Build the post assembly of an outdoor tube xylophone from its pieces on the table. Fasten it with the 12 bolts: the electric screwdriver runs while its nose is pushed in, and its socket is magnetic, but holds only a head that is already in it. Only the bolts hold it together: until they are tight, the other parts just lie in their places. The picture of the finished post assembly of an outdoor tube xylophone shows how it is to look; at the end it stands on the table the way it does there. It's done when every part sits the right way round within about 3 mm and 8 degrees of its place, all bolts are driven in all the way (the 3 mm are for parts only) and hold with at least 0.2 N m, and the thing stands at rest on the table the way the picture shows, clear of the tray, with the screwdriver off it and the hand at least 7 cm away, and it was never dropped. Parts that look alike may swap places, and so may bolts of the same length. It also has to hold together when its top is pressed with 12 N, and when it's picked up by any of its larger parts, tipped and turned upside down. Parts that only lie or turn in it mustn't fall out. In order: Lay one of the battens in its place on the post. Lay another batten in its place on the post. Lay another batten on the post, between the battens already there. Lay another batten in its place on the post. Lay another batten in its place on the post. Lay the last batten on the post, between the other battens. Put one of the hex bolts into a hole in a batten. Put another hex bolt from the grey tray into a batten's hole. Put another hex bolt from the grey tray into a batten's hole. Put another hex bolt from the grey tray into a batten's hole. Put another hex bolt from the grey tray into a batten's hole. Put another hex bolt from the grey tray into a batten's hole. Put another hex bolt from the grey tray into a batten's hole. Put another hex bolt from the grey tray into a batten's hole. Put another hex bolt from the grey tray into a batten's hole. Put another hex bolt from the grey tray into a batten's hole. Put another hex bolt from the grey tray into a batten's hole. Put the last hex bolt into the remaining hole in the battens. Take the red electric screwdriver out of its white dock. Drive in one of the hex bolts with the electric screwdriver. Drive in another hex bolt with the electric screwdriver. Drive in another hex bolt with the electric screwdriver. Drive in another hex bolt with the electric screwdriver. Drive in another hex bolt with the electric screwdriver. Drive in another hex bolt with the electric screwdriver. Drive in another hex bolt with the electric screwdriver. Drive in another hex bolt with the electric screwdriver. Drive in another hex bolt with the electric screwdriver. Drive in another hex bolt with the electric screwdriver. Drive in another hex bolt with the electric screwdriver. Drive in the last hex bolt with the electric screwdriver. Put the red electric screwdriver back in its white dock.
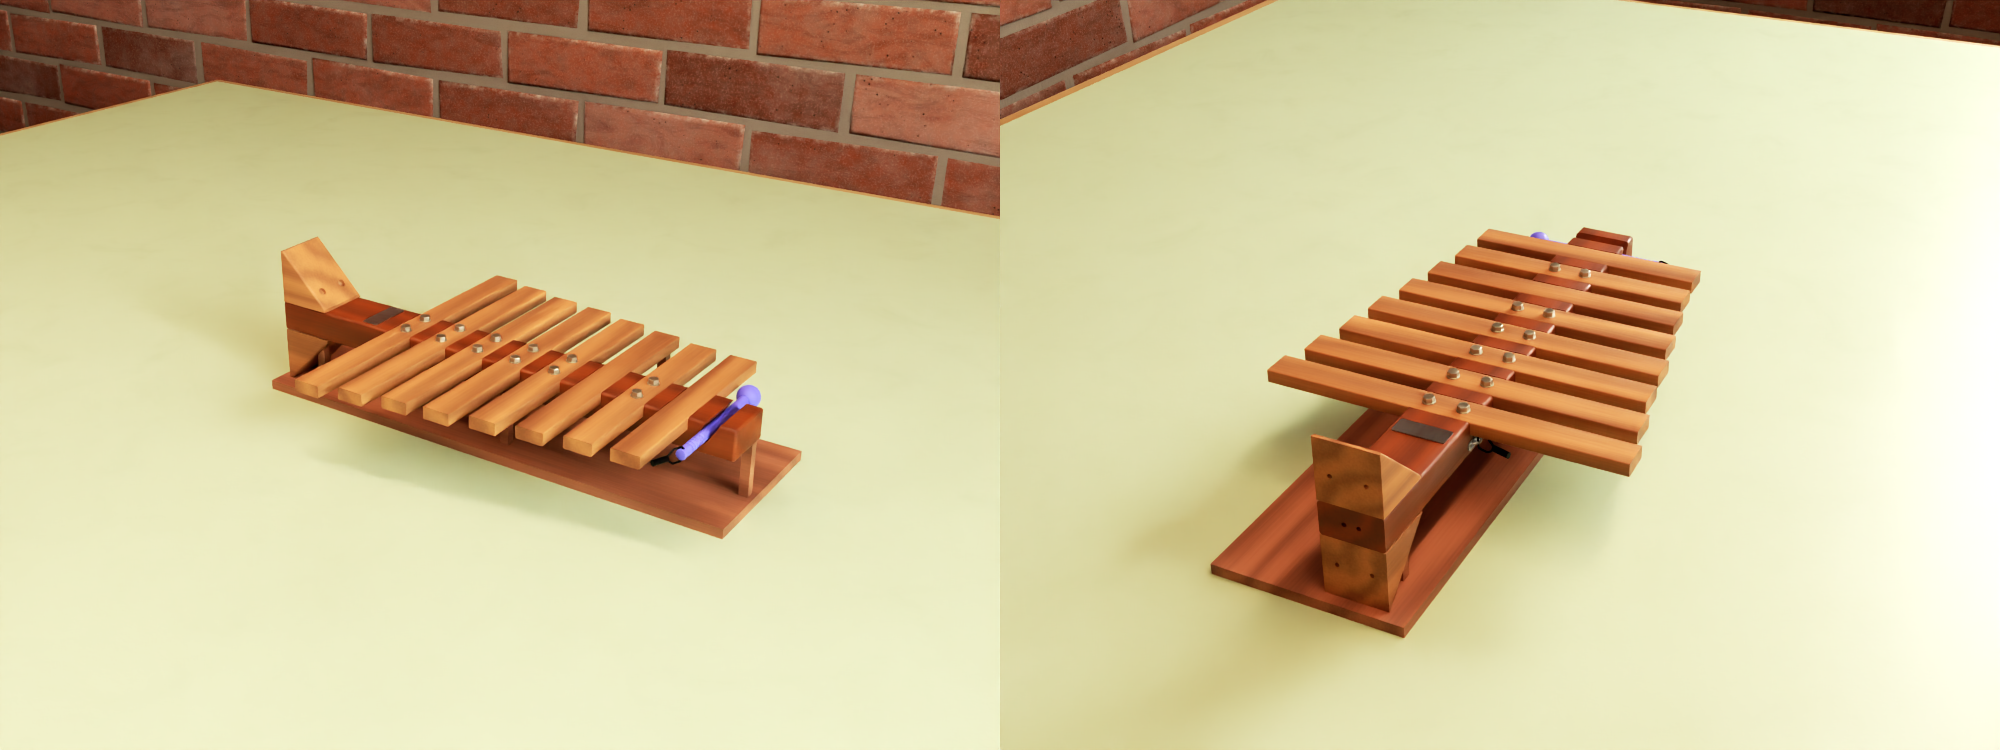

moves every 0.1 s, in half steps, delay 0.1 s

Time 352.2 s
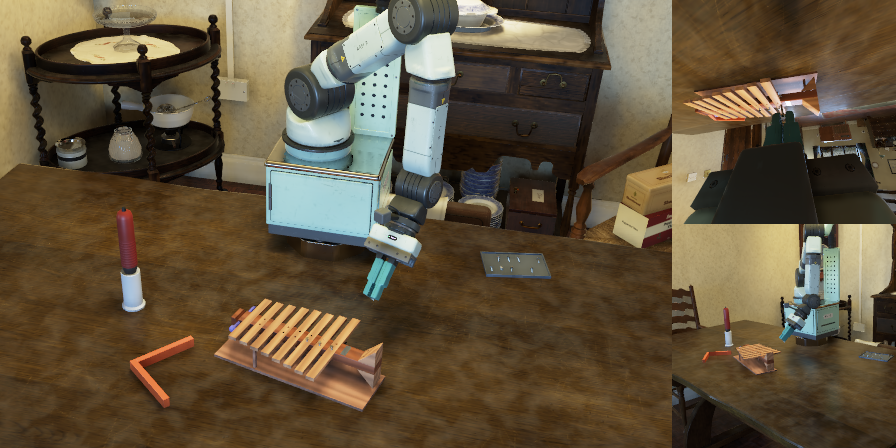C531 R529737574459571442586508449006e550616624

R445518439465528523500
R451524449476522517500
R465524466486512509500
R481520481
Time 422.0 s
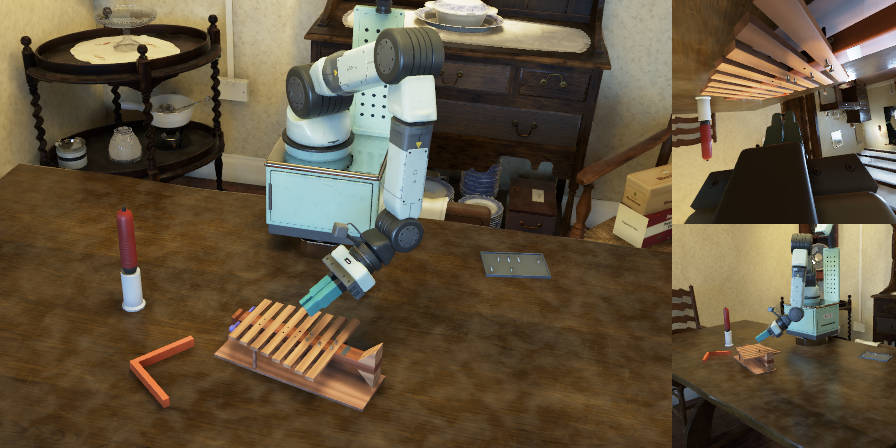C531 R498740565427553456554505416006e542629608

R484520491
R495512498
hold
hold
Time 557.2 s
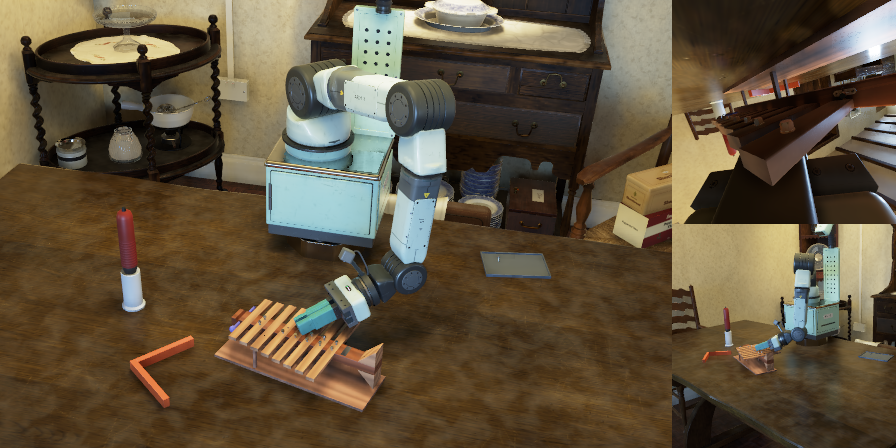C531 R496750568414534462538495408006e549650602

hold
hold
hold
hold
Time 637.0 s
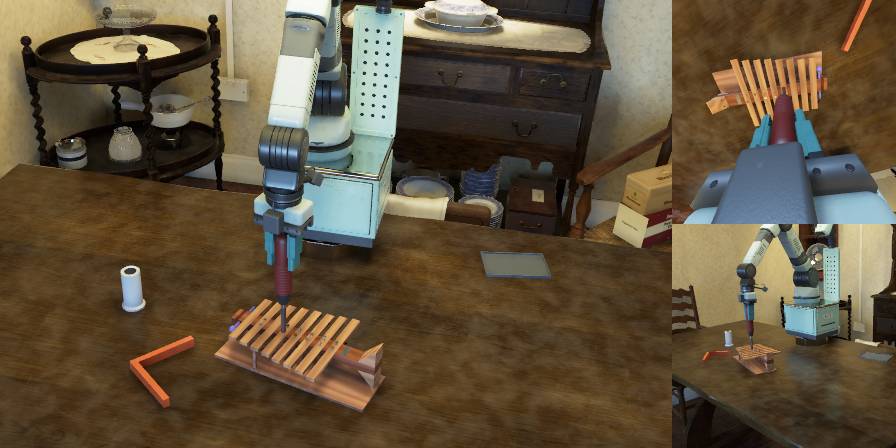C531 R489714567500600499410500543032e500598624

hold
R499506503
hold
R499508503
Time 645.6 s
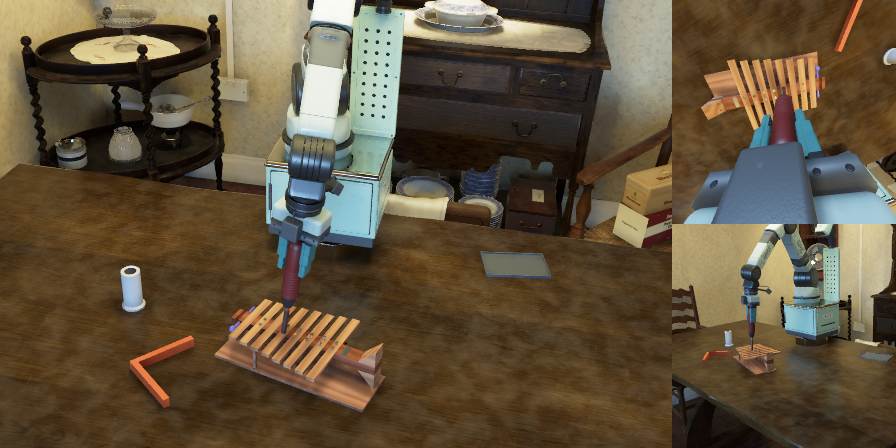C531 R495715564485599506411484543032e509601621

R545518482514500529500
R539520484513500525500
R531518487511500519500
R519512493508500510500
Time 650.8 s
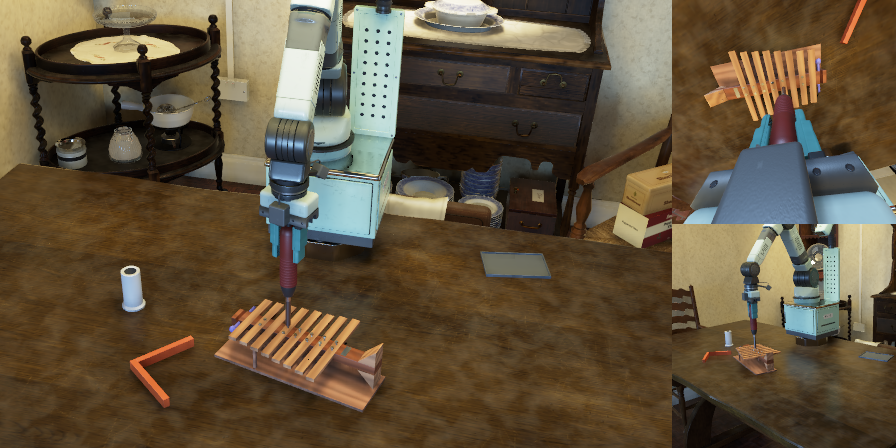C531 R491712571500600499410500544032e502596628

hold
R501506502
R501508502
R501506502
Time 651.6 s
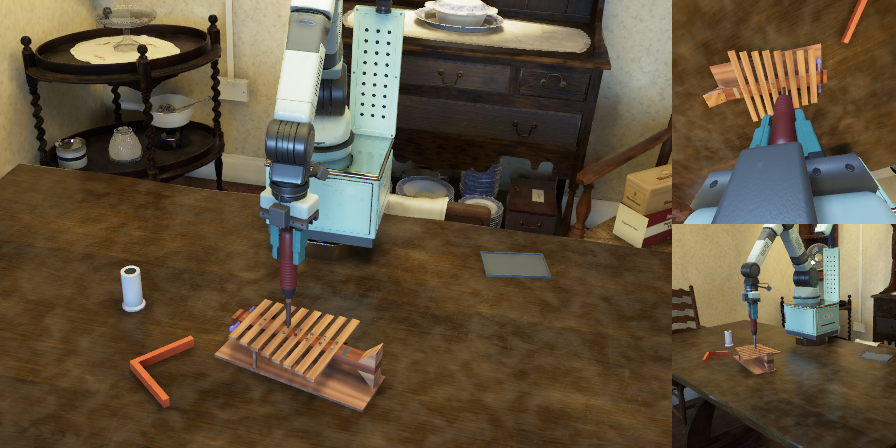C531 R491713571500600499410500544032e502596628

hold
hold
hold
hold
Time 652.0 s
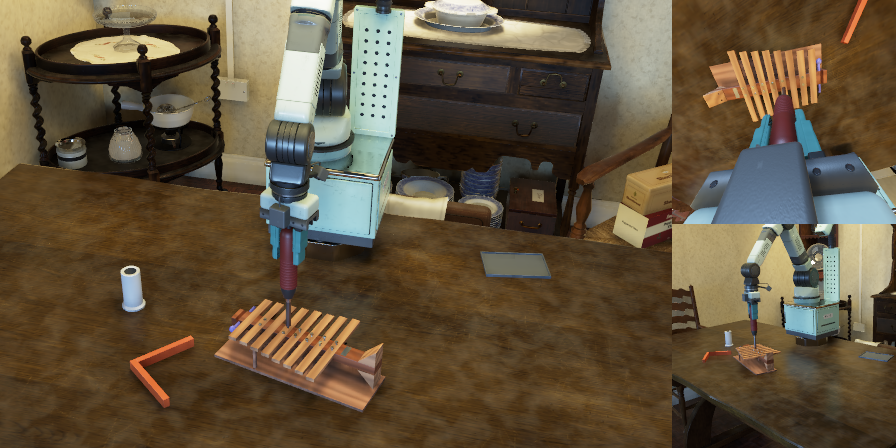C531 R491713571500600499410500544032e502596628

R501508502
hold
R503506501
hold
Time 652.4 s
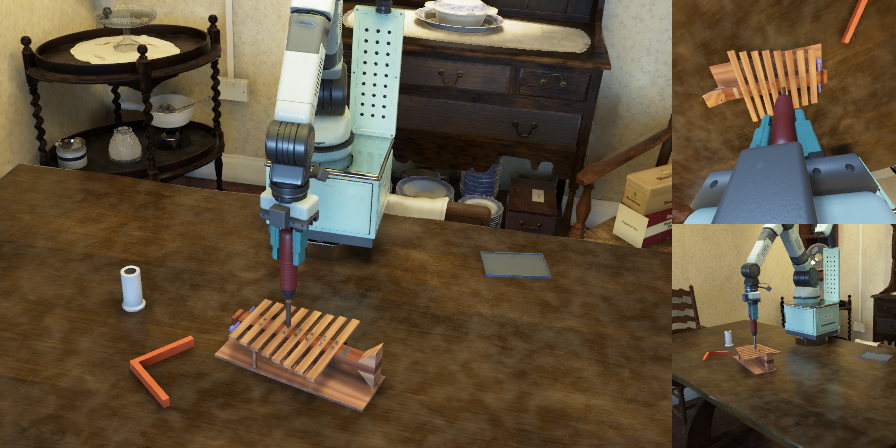C531 R491714571500600499410500544032e502596627

hold
R501506502
hold
hold
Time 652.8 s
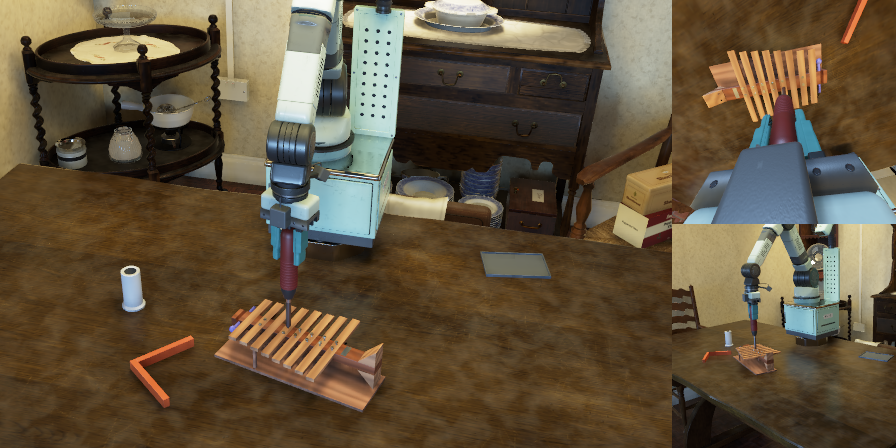C531 R492714571499600499410500543032e502596627

R501506502
hold
R501508502
hold
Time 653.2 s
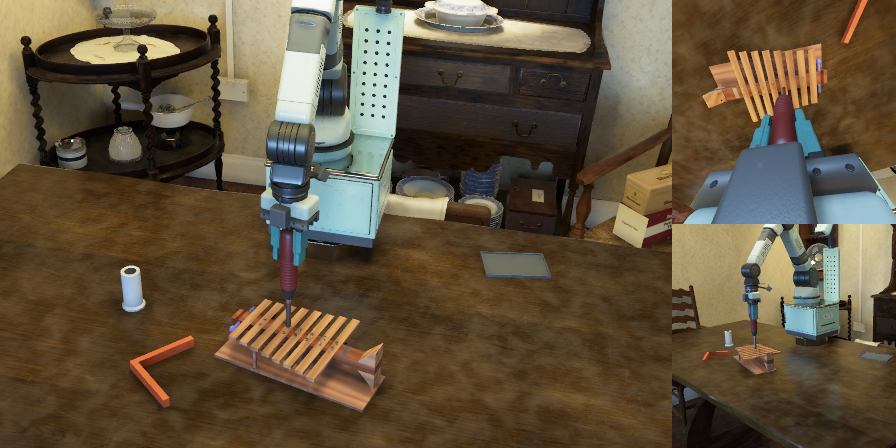C531 R492714571499600499410500544032e502596627

hold
hold
hold
hold
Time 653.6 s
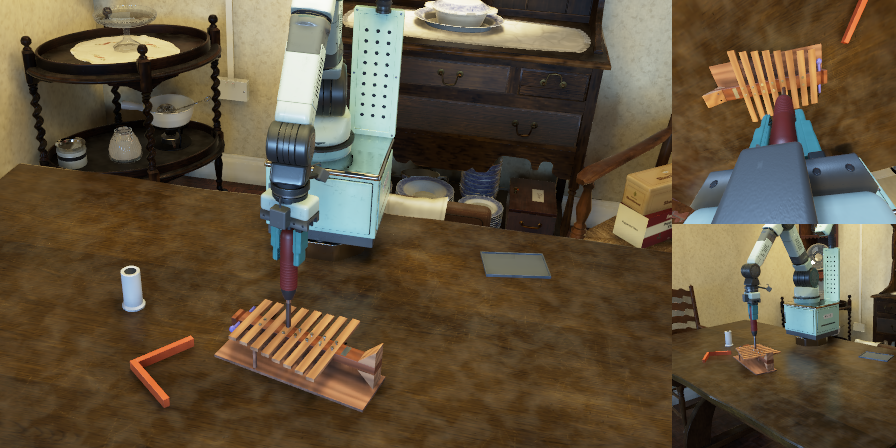C531 R492714571500600499410500544032e502596627

hold
R501508502
hold
hold
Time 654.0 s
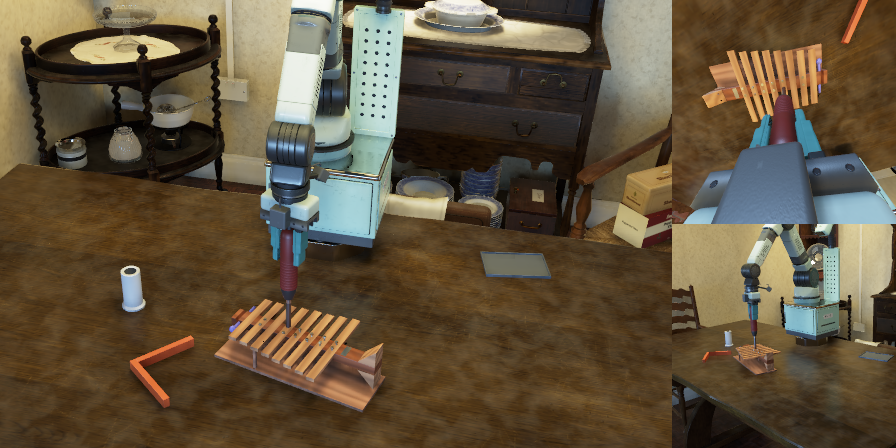C531 R492714571500600499410500544032e502596627

hold
hold
hold
hold
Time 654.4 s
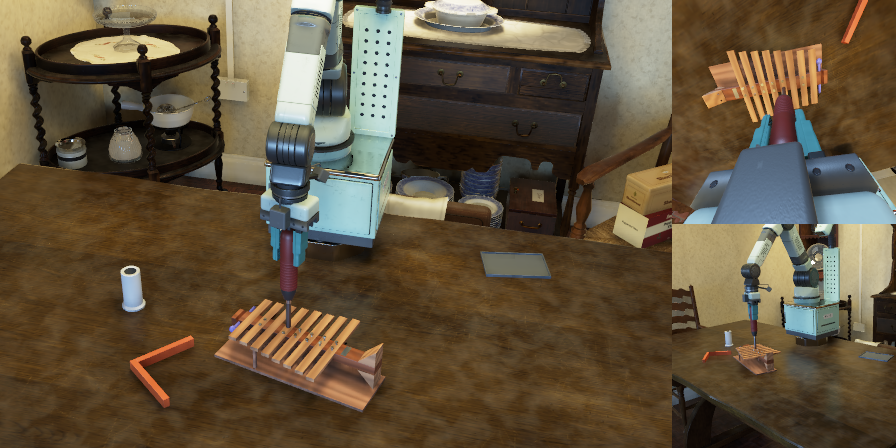C531 R492714571500600499410500544032e502596627

hold
hold
hold
R501508502
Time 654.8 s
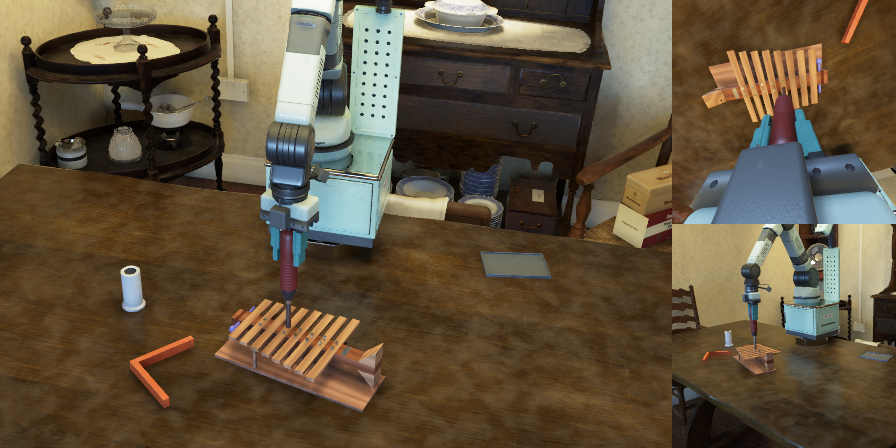C531 R492714571500600499410500544032e502596627

hold
hold
hold
hold
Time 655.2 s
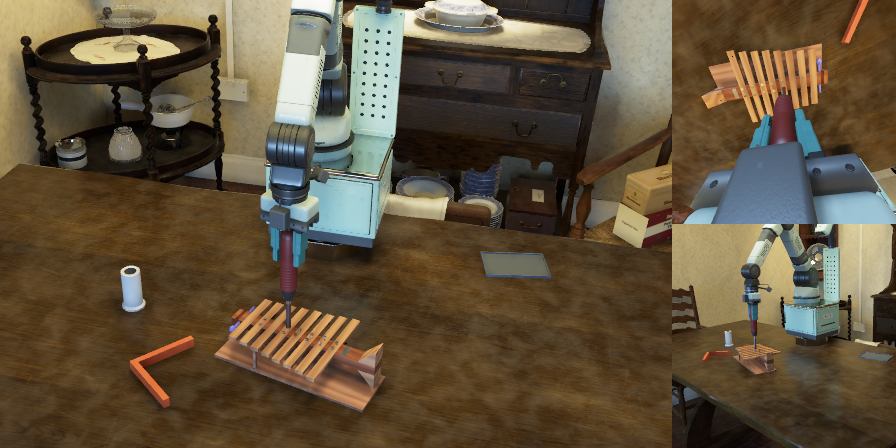C531 R491715571500600499410500544032e502596627

hold
hold
hold
R501508502
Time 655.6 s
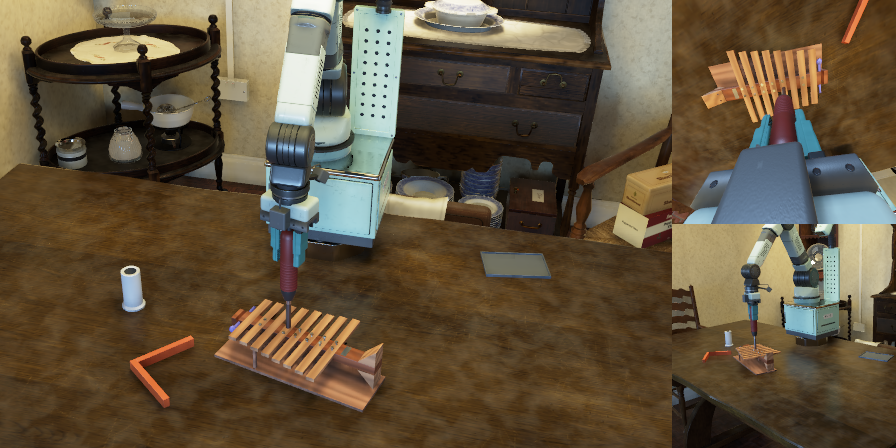C531 R491715571500600499410500544032e502596627

hold
hold
hold
hold
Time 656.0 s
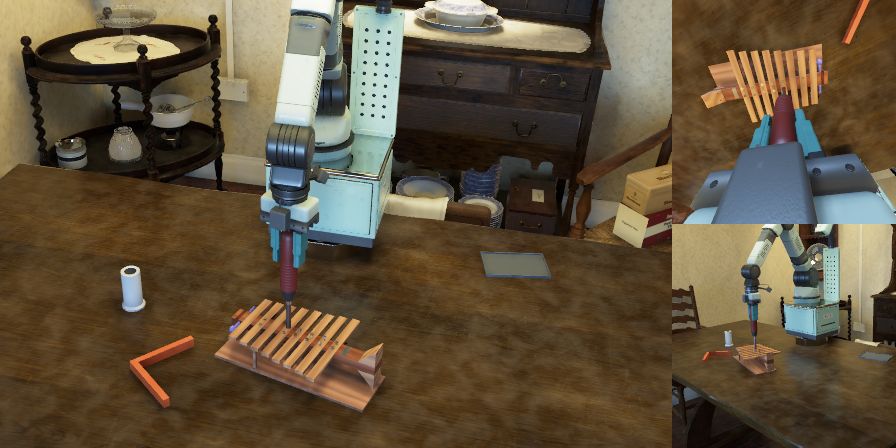C531 R491715571500600499410500543032e502596627

hold
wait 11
R501504502
R506504500503500501500
R517504494505500509500
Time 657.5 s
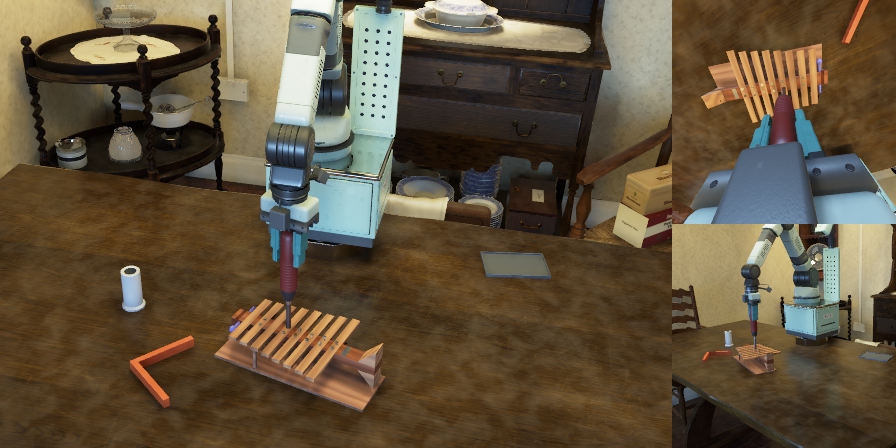C531 R491715571500600499410500544032e502596627

R530504488510500518500
R543506483514500527500
R548512481517500530500
R550516479517500530500
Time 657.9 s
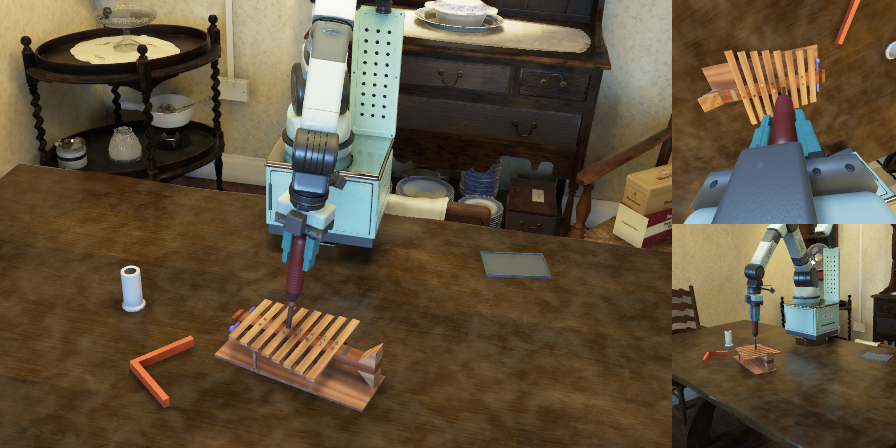C531 R497715569485599505411484543032e512600623

R547518482516502528500
R539518484515502524500e566552471
R526512491509500514500
R512502498
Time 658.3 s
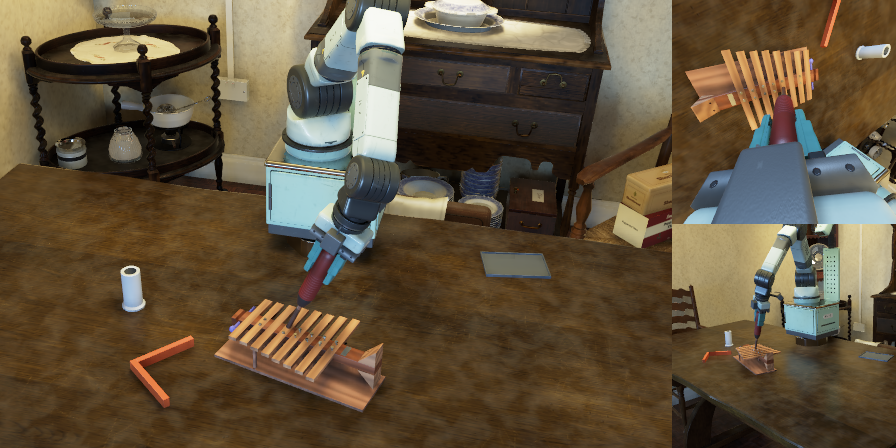C531 R506717564462591516418459540032e529610616

R503490503
R494478502499502490500
R479472501494502483500
R456472502484500467500
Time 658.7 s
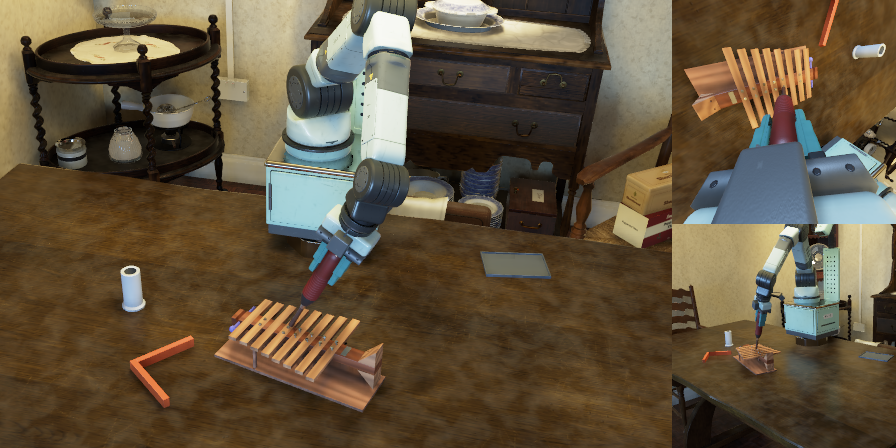C531 R507716564463591517418459539032e529610617

R441474506479500457500
R436478505478500455500
R446486504481500462500
R471494502488500479500
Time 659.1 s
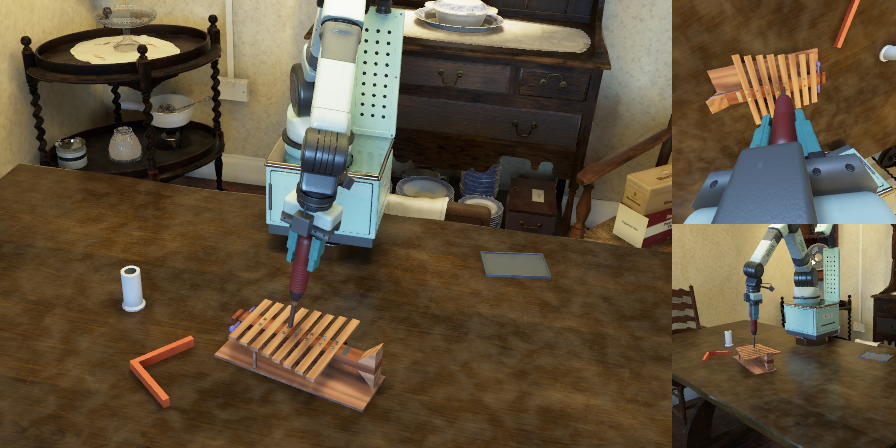C531 R496711565490599505410489543032e510599623

R487498500495500491500
hold
hold
hold
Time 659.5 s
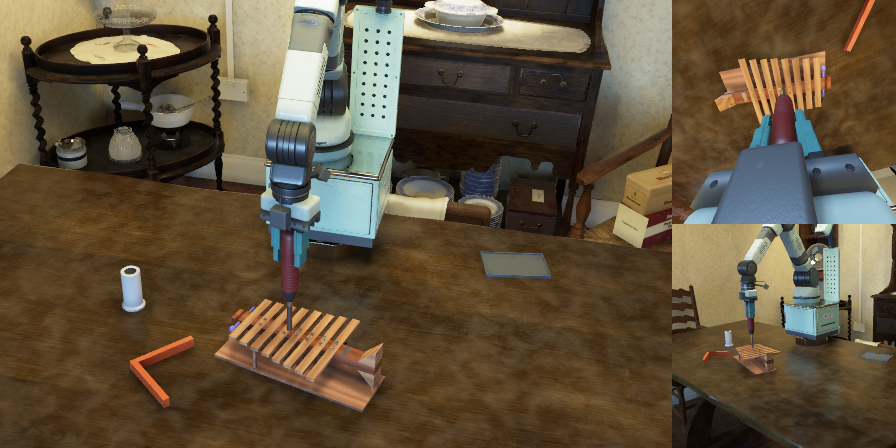C531 R492710565500600499410500543032e503597625

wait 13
R502498499
R509498497
R515500495
R515502495
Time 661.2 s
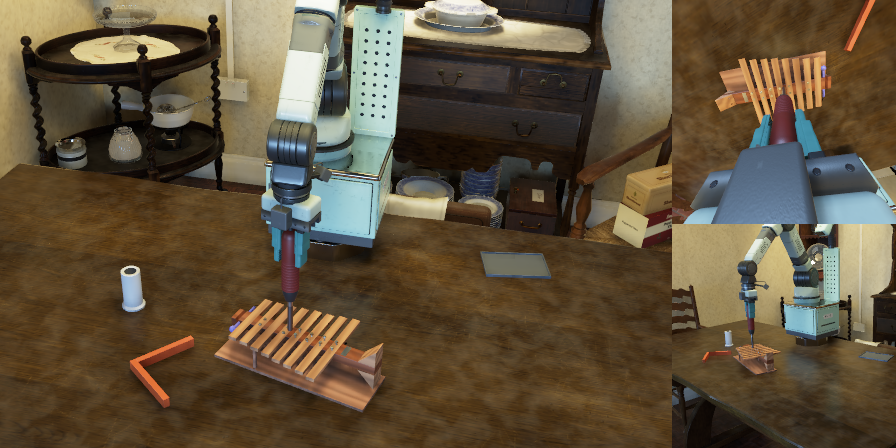C531 R493711565500600499410500543032e504598625

R509502497
R506500498
hold
hold
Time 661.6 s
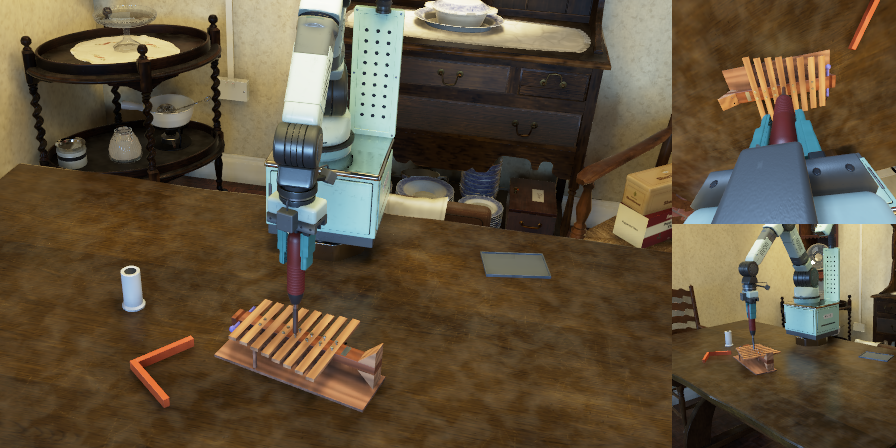C531 R495711564500600499410500543032e505598625

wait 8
R500500500
R499504498
R500506500
R501506502
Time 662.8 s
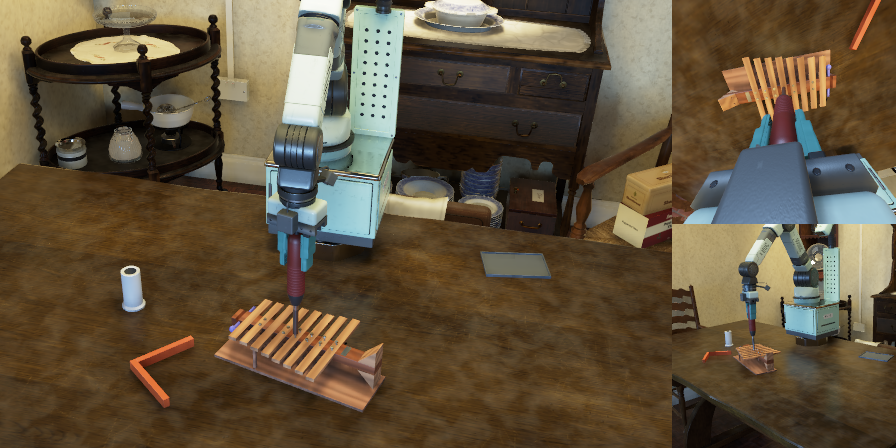C531 R495712564500600499410500543032e505598624

R501508502
R501510502
hold
R501506502
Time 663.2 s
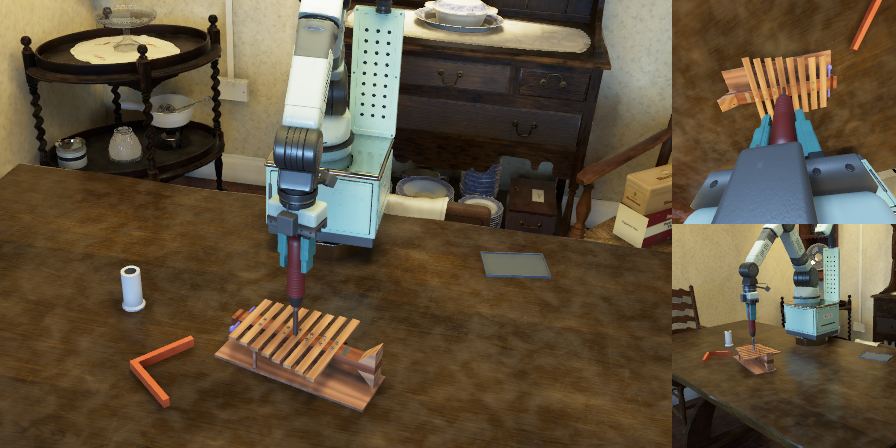C531 R495713564500600499410500543032e505599624

hold
R501508502
hold
R501508502
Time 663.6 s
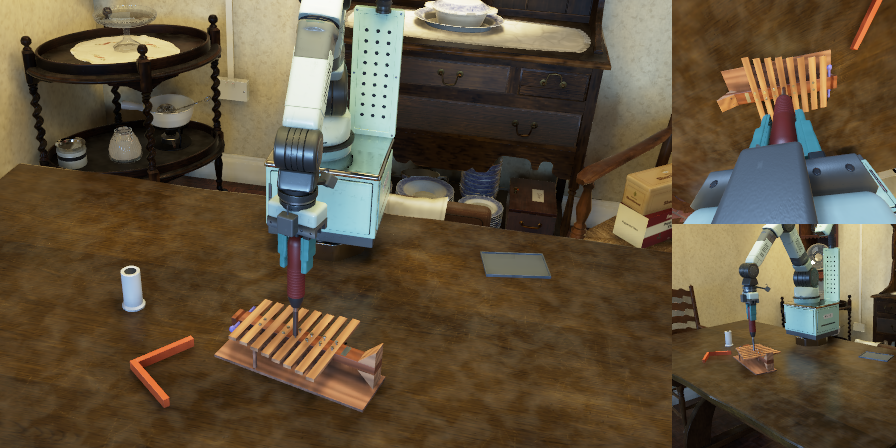C531 R495713564500600499410500543032e505599624

hold
R501508502
hold
hold
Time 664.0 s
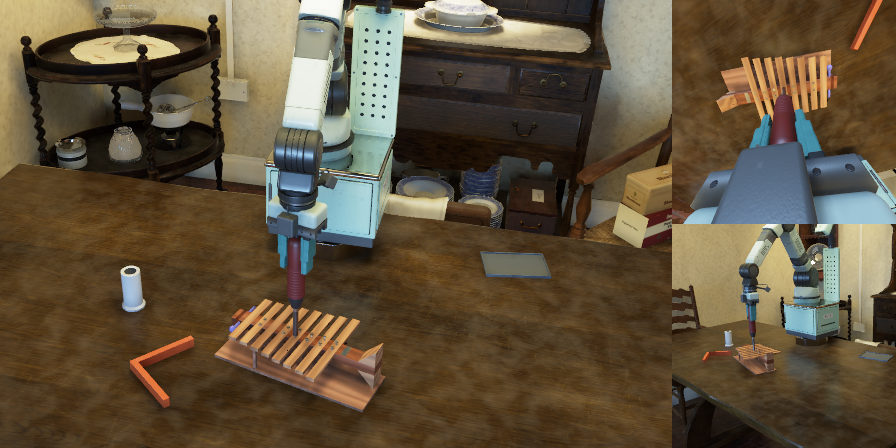C531 R495714564500600499410500543032e505599623

hold
hold
R501508502
hold
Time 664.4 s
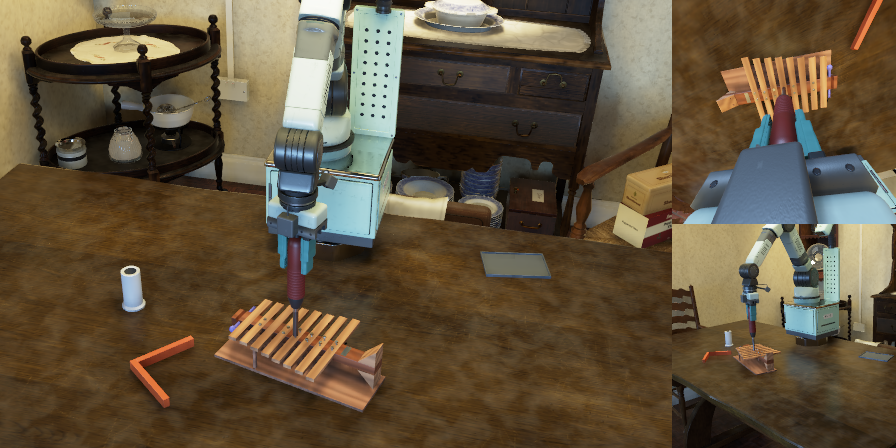C531 R495714564500600499410500543032e505599623

hold
hold
hold
hold
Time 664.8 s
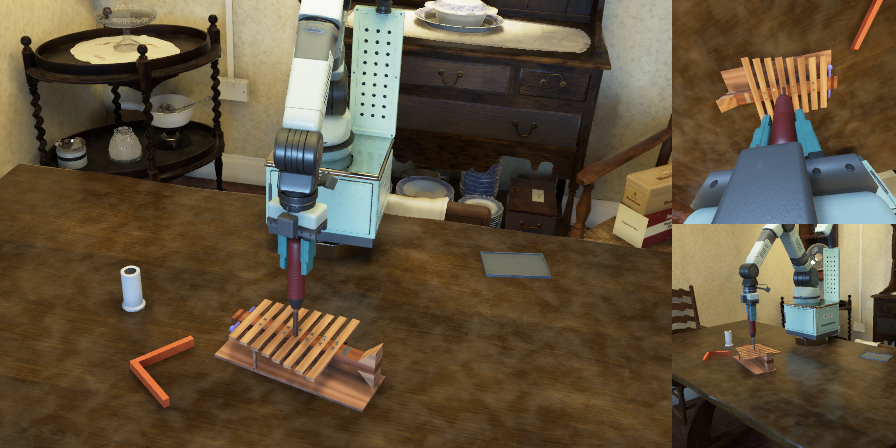C531 R495714564500600499410500543032e505599623

hold
hold
hold
R500506500
